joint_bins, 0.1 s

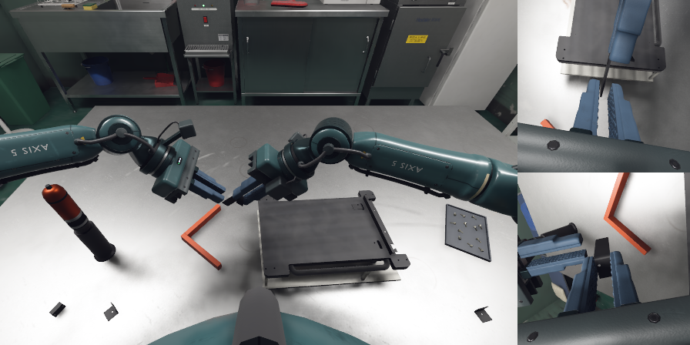R joints 69 34 -79 104 -91 51 63, 442 32 946, 6 70 -71, 3 -71 -70, 16. L joints 83 51 -96 103 -62 46 -57, 453 86 940, 1 -71 -70, -100 4 -6, 11. Torso joints 398. Base. Head 0 44. Camera 111 0 1330, 72 0 -69, 0 -100 0

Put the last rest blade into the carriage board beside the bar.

128 128 128 128 128 128 128 1 128 128 128 128 128 128 128 26 128 128 128 128 128 128
